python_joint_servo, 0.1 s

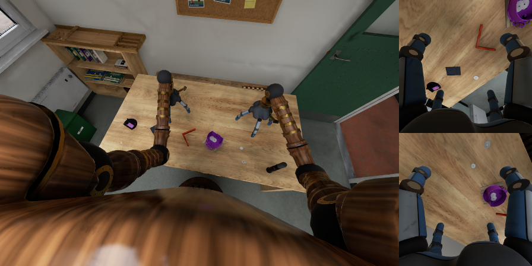R joints 58 36 -78 103 37 -107 -60, 624 -266 329, 0 0 -100, 0 100 0, 195, tips 0 -110 179, 109 0 179, 0 109 179, -109 0 179. L joints 3 16 4 100 -1 -115 81, 633 301 316, 0 -1 -100, -3 -100 0, 195, tips 0 110 179, 110 0 179, 0 -110 179, -110 0 179. Torso joints 661. Base. Camera 98 10 1123, 42 8 -90, 18 -98 0
right.servo_j([1.012, 0.629, -1.362, 1.800, 0.648, -1.876, -1.042])
right.gripper.move(0.195)
right.move_thumb(0.000, -0.110, 0.179)
right.move_index(0.109, 0.000, 0.179)
right.move_middle(0.000, 0.109, 0.179)
right.move_ring(-0.109, 0.000, 0.179)
left.servo_j([0.053, 0.271, 0.072, 1.749, -0.017, -2.010, 1.412])
left.gripper.move(0.195)
left.move_thumb(0.000, 0.110, 0.179)
left.move_index(0.110, 0.000, 0.179)
left.move_middle(0.000, -0.110, 0.179)
left.move_ring(-0.110, 0.000, 0.179)
torso.move(0.661)
base.move(0.000, 0.000, 0.000)

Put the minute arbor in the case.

left.servo_j([0.066, 0.278, 0.071, 1.745, -0.009, -2.005, 1.360])
